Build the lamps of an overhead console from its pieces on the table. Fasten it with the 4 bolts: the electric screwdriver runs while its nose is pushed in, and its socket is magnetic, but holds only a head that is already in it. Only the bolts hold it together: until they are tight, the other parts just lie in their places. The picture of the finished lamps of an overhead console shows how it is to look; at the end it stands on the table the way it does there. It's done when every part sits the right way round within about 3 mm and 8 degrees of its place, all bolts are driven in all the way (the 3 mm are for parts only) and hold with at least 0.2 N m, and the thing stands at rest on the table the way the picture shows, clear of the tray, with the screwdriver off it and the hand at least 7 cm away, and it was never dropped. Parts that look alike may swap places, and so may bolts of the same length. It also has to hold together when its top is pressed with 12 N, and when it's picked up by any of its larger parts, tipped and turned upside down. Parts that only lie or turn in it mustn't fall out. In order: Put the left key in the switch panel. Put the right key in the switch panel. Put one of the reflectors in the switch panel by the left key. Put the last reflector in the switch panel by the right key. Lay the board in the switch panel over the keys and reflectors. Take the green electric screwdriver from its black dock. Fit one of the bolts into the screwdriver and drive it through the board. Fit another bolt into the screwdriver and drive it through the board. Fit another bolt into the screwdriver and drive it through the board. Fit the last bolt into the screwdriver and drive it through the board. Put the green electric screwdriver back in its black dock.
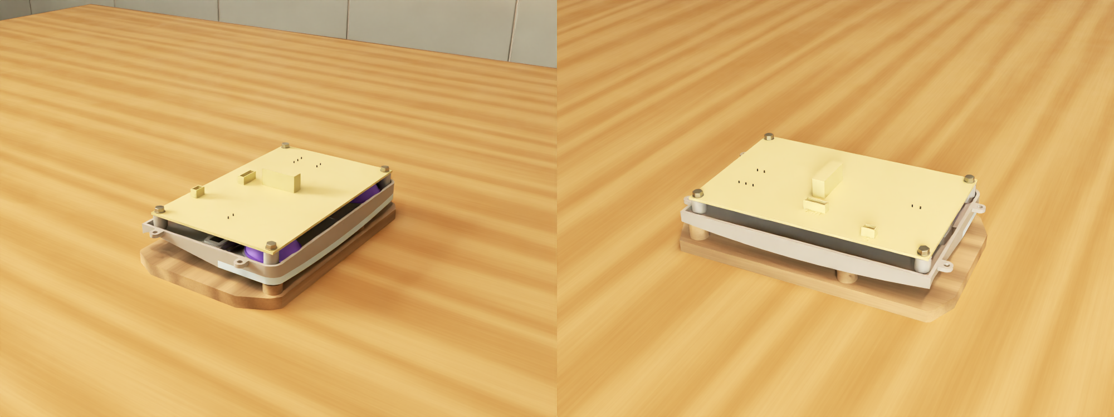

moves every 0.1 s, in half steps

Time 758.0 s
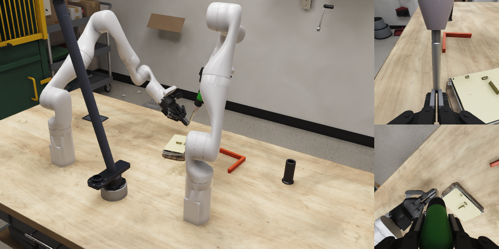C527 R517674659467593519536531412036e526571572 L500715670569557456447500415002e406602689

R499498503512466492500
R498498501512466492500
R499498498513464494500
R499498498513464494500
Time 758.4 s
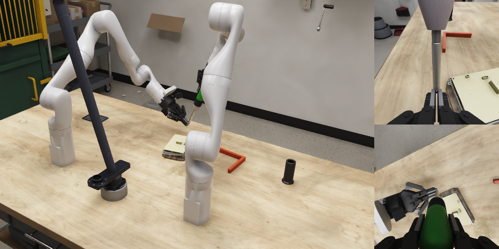C527 R517674659468593519562536430036e528571572 L500715670569557456447500415002e406602689

R501498497513464494500
R499498498512464492500 L500500500
R503500498511464495500
R504500500511464495500
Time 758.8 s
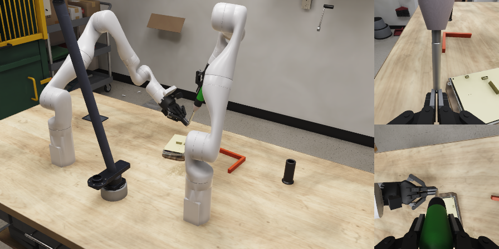C527 R517674659467593519580538453036e530572571 L500715669569557456447500415002e406602689

R503498501510466494500
R499496503512466492500
R497496502512464492500
R498496501512464492500
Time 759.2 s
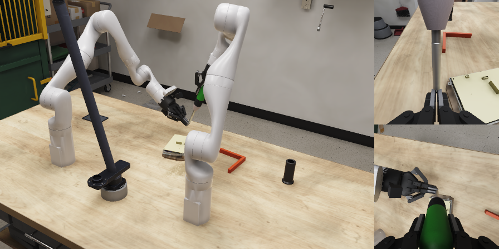C527 R517674660468593518590536476036e533572572 L500715670569557456447500415002e406602689

R499496498513464494500
R501498497513464494500
R502498499513464494500
R502498499512464492500
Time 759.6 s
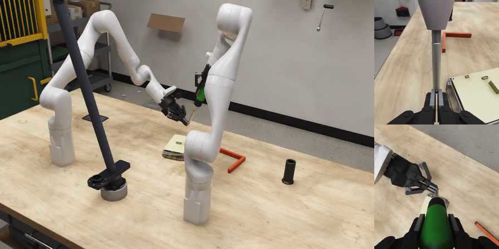C527 R517674660468593518595531508036e535572571 L500715670569557456447500415002e406602689

R503498498511466495500
R504498500508470495500
R500498500503488498500
R496498500498506501500
